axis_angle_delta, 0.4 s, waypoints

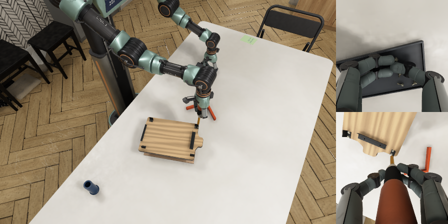R 626 -181 234, -2 2 -100, -71 71 3, 19, tips 0 -18 145, 12 17 146, -12 18 146. L 469 302 2, 0 1 -100, 97 -24 0, 0, tips 0 6 128, 12 -4 130, -12 -5 129. Base. Camera 828 -720 1088, -32 45 -83, 86 52 -5

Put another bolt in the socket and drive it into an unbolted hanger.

right position: 0.0 0.0 0.1; gripper: 0.4; thumb: 0.0 3.2 -1.7; index: 0.0 -2.5 -1.2; middle: 0.0 -2.5 -1.1
left position: -0.1 0.0 1.7; gripper: 0.0; thumb: 0.0 -0.1 0.0; index: 0.0 0.1 -0.1; middle: 0.0 0.1 -0.1
base: 0.0 0.0 0.0
